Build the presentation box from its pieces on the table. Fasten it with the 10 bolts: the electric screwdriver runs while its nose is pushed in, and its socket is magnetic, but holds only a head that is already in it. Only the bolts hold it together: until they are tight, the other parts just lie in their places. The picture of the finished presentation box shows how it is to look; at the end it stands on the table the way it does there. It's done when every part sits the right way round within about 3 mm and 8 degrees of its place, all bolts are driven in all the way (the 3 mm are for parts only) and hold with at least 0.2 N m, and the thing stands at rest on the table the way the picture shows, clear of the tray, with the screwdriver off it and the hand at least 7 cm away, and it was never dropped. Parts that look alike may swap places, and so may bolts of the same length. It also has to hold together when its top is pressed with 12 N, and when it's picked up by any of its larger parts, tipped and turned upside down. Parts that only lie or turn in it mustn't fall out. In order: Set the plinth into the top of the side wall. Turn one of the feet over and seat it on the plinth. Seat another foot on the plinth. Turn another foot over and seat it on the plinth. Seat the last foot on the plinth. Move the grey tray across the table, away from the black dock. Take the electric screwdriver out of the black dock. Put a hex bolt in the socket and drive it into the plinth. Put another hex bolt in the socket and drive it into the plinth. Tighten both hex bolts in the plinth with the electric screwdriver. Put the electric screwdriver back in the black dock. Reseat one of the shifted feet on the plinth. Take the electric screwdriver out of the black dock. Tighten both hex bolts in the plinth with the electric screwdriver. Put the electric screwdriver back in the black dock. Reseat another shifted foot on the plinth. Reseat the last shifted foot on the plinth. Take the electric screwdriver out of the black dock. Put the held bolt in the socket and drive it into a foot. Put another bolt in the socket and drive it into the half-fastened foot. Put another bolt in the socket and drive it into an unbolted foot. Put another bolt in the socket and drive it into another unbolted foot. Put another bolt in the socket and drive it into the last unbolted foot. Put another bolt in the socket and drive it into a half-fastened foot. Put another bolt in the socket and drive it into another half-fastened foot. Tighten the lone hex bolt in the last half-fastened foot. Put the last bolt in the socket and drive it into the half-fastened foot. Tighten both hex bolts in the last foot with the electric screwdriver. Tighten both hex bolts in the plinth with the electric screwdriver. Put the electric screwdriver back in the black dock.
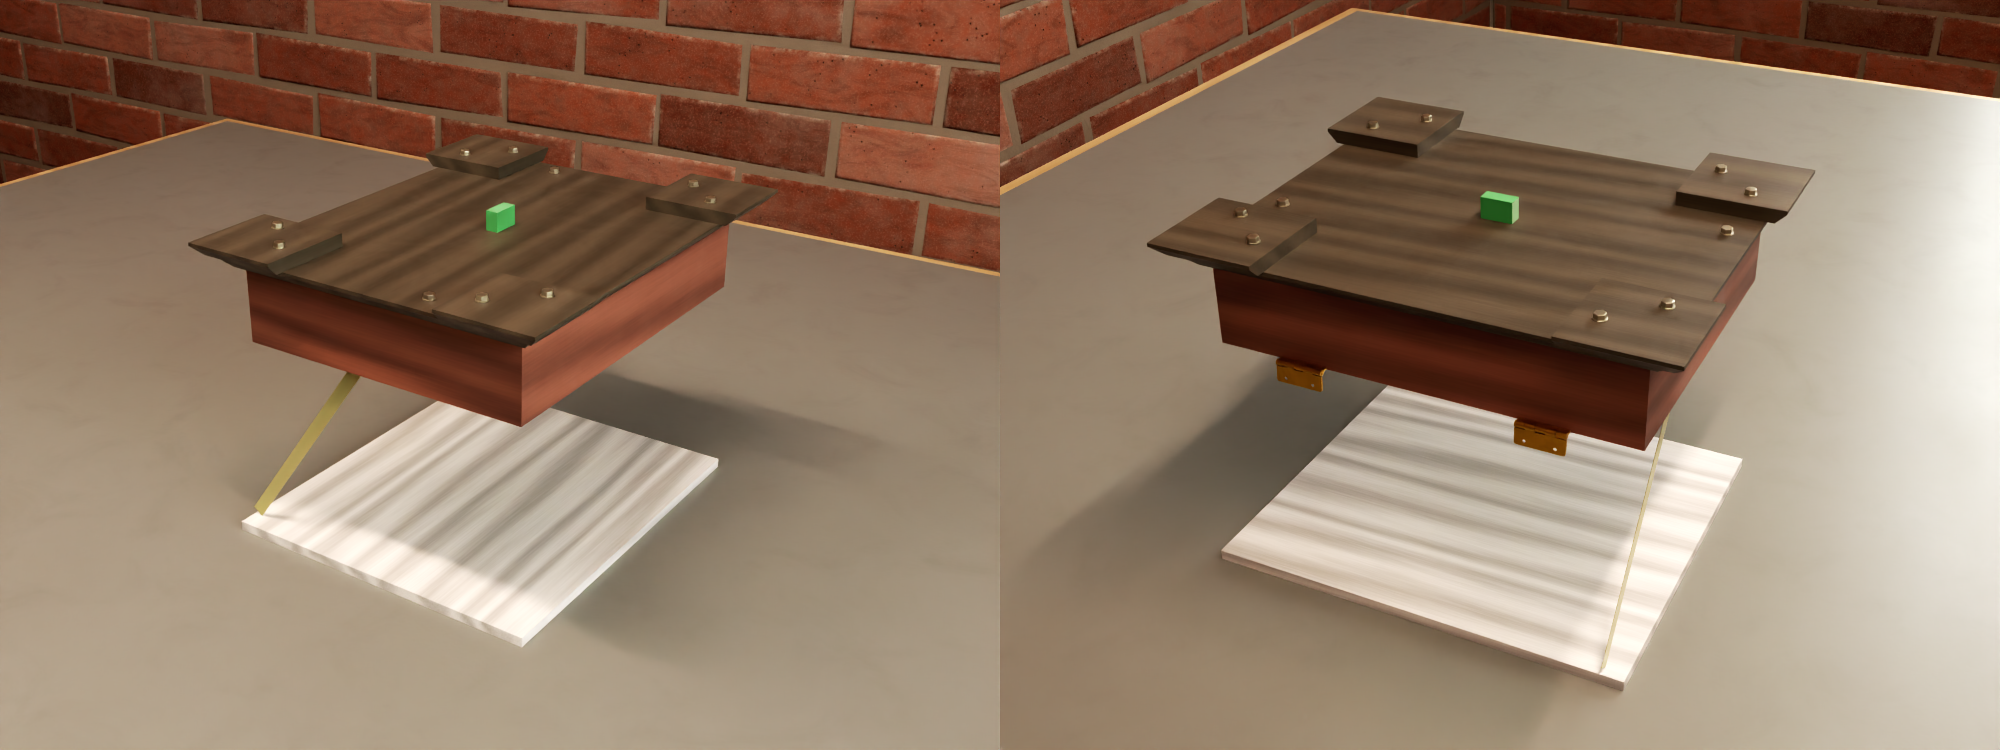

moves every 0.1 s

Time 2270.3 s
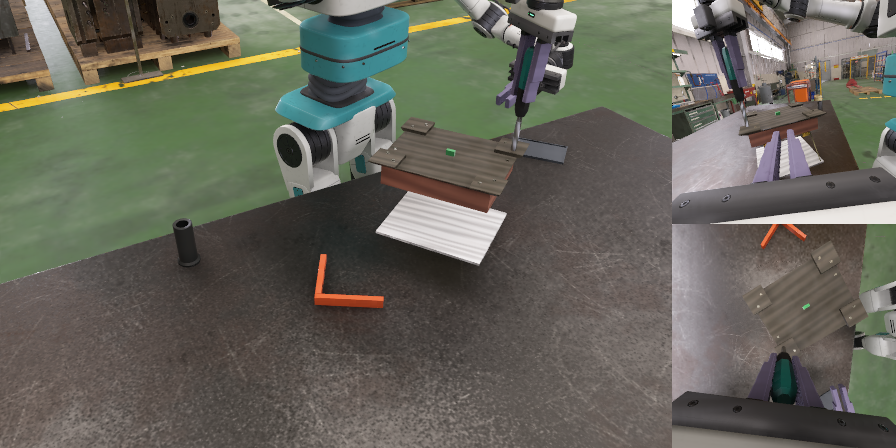C537 R592625520496600499462500592027e520561522 L596648565431514429428500569013e611638681

hold
hold
hold
hold
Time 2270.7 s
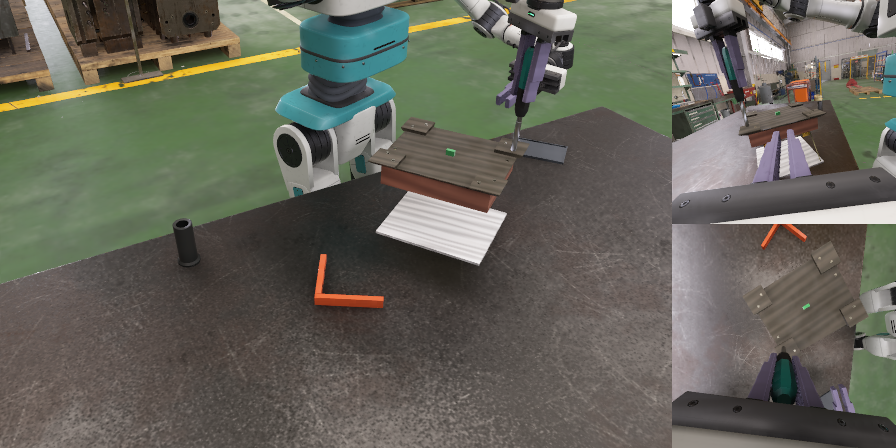C537 R592625520496600498462500592027e520561523 L596648565431514429428500569013e611637681

hold
hold
hold
hold
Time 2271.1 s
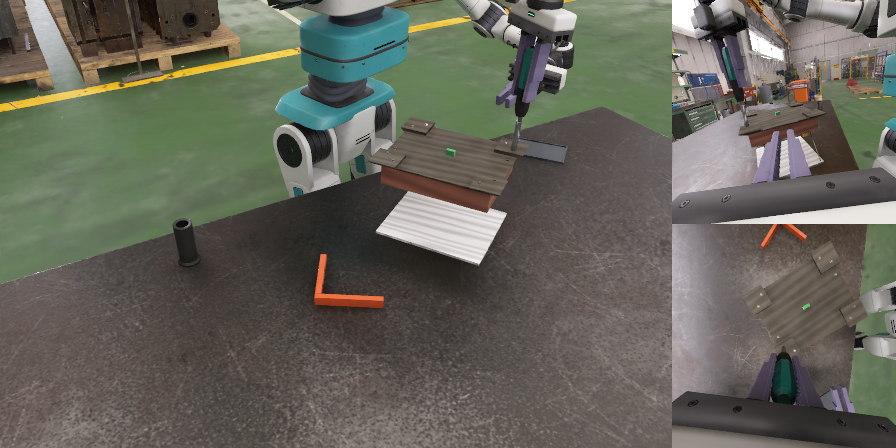C537 R592625520496600498462500592027e520561523 L596648565431514429428500569013e611637681

hold
R501500501
hold
R500500500
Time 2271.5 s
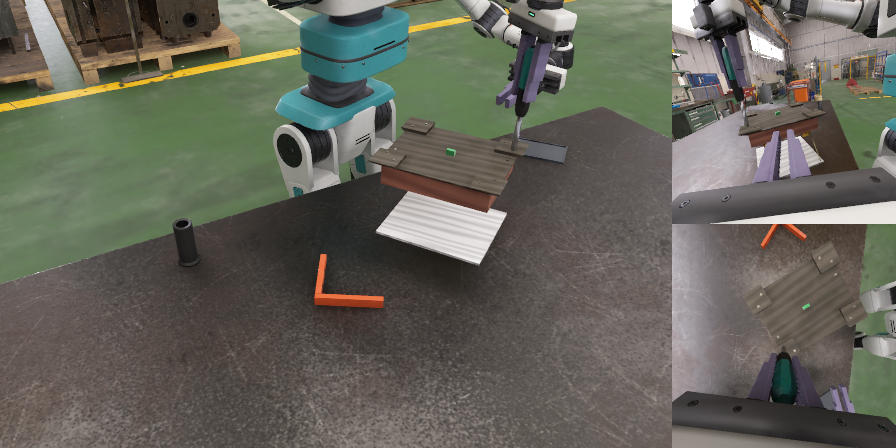C537 R592625520496600498462500592027e520561523 L596648565431514429428500569013e611637681

hold
hold
hold
hold
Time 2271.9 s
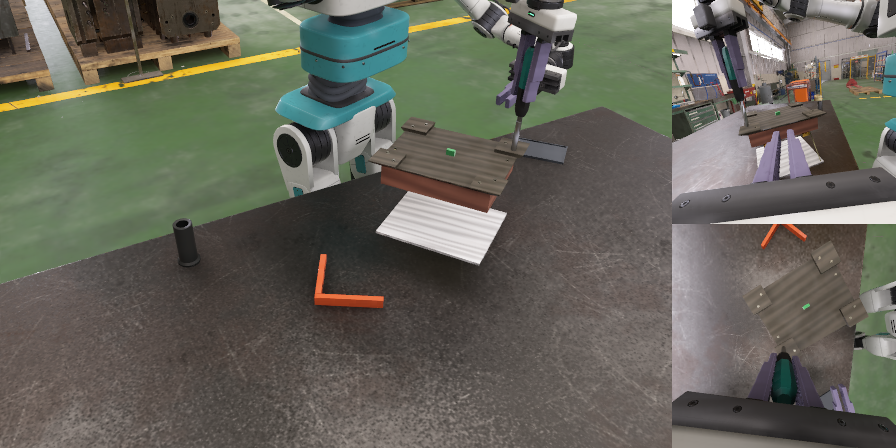C537 R592625520496600498462500592027e520561523 L596648565431514429428500569013e611637682

hold
hold
hold
hold
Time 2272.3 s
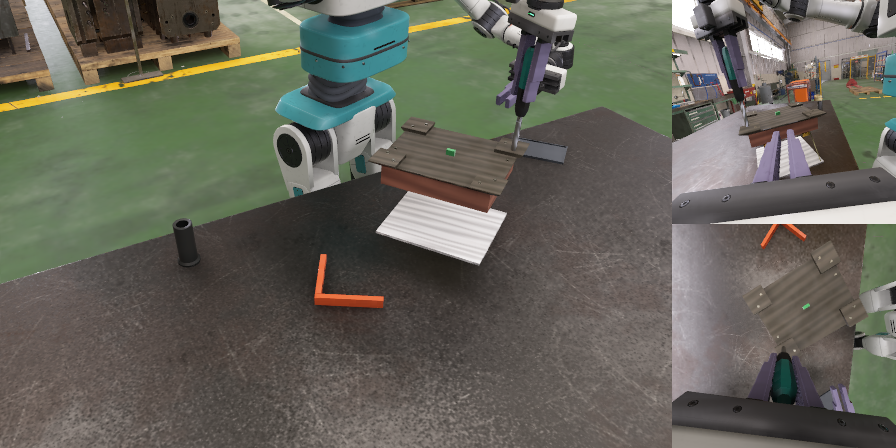C537 R592625520496600498462500592027e520561523 L596648565431514429428500569013e611637681

hold
hold
hold
hold
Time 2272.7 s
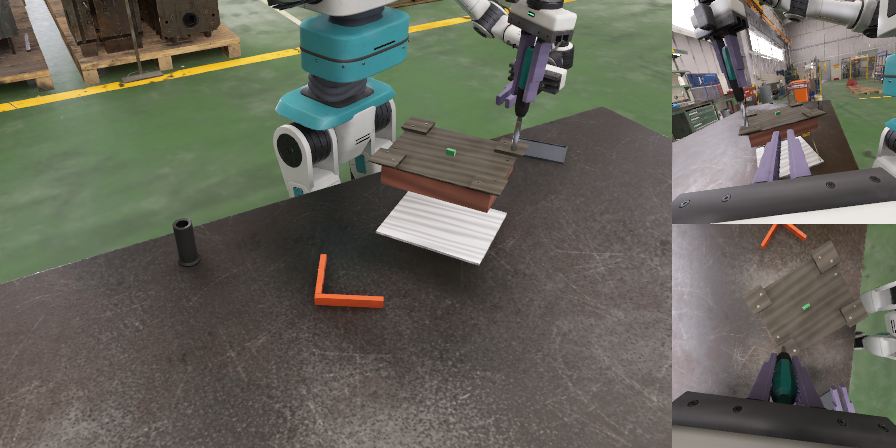C537 R592625520496600498462500592027e520561523 L596648565431514429428500569013e611637681

hold
hold
hold
hold
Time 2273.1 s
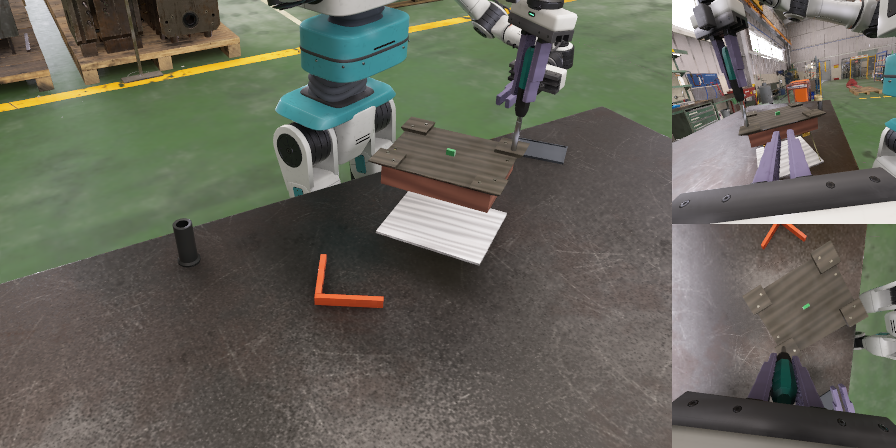C537 R592625520496600498462500592027e520561523 L596648565431514429428500569013e611637681

hold
hold
hold
hold
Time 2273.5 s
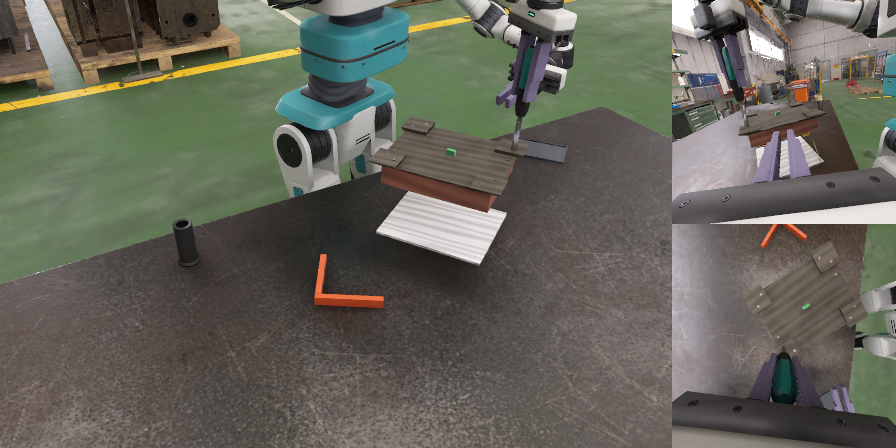C537 R592625520496600498462500592027e520561523 L596648565431514429428500569013e611637681

hold
hold
hold
hold
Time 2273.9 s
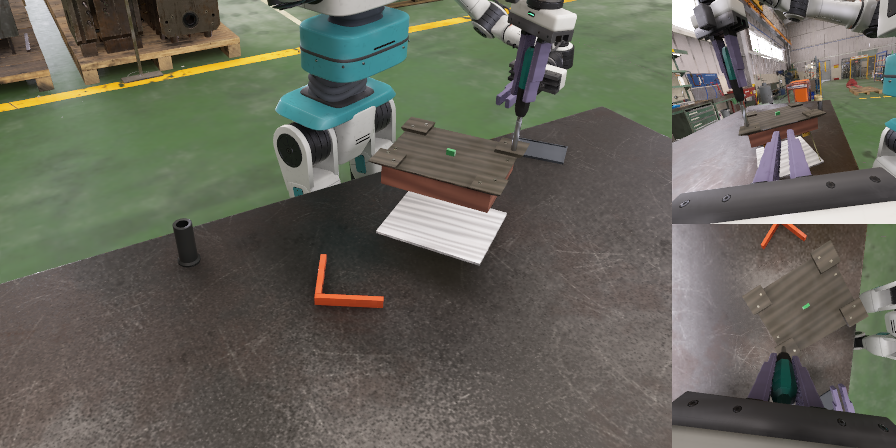C537 R592625520496600498462500592027e520561523 L596648565431514429428500569013e611637681

hold
hold
R500501500
R500500500
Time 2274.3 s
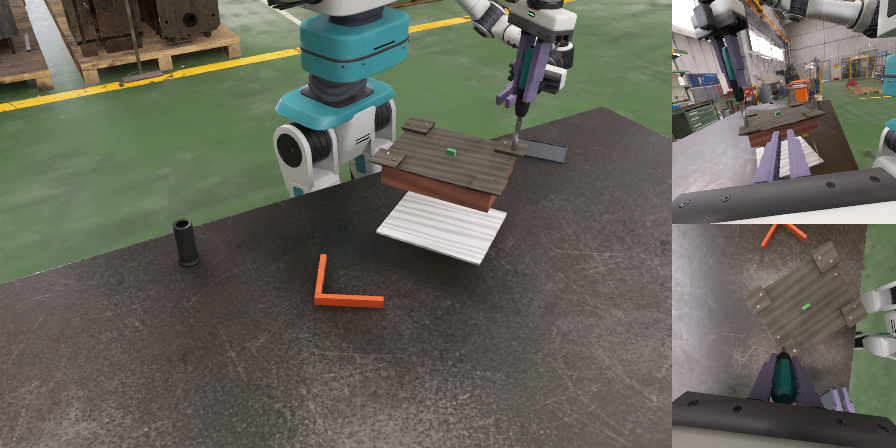C537 R592625520496600498462500592027e520561523 L596648565431514429428500569013e611637681

hold
hold
hold
hold
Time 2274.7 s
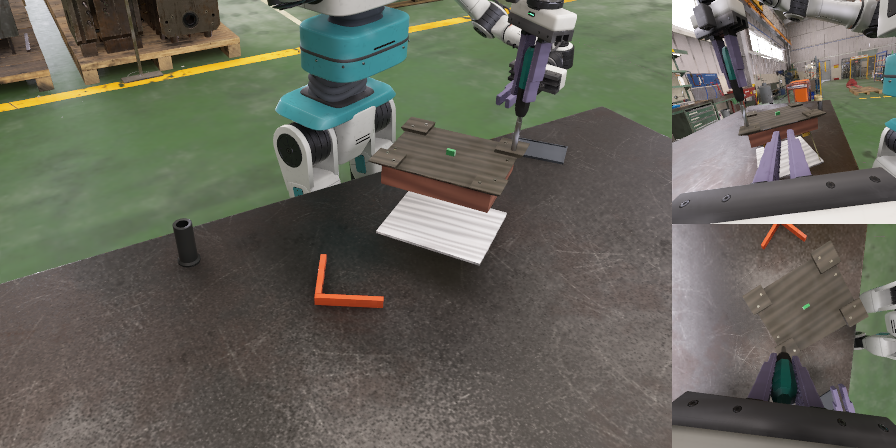C537 R592625520496600498462500592027e520561523 L596648565431514429428500569013e611637681

hold
hold
hold
hold
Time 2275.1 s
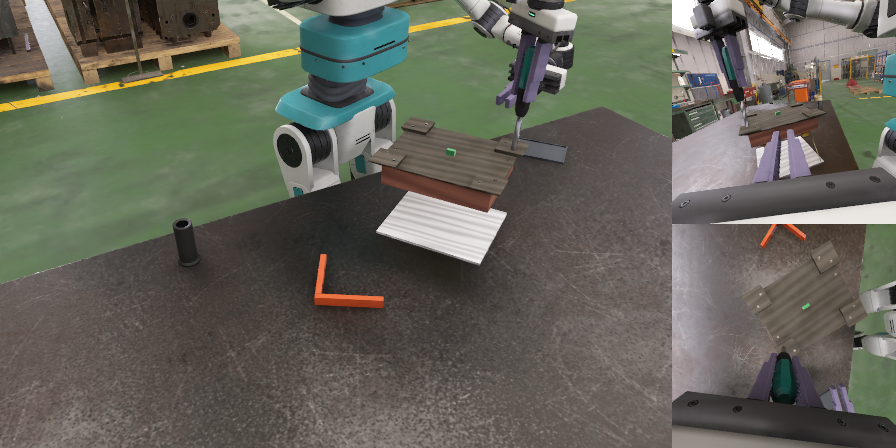C537 R592625520496600499462500592027e520561523 L596648565431514429428500569013e611637681

hold
hold
hold
hold
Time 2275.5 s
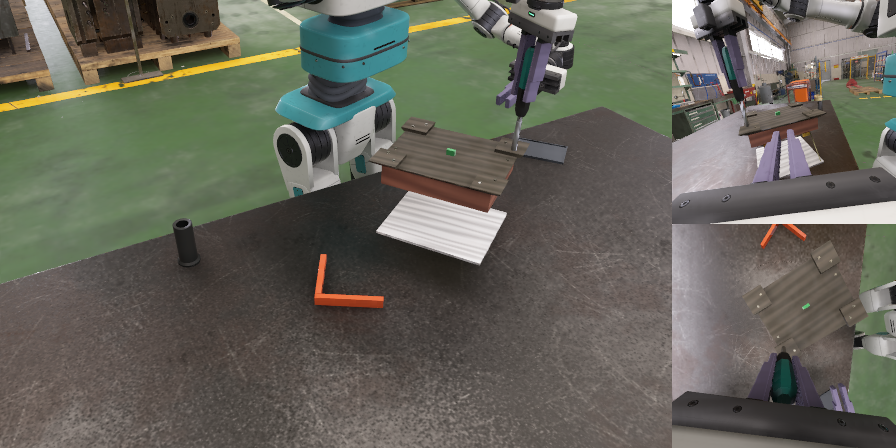C537 R592625520496600498462500592027e520561523 L596648565431514429428500569013e611637681

hold
hold
hold
hold
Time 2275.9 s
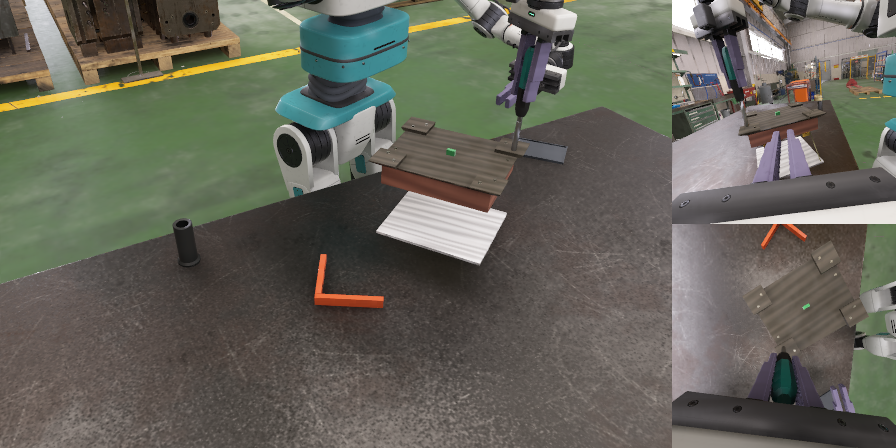C537 R592625520496600498462500592027e520561523 L596648565431514429428500569013e611637681

hold
hold
hold
hold
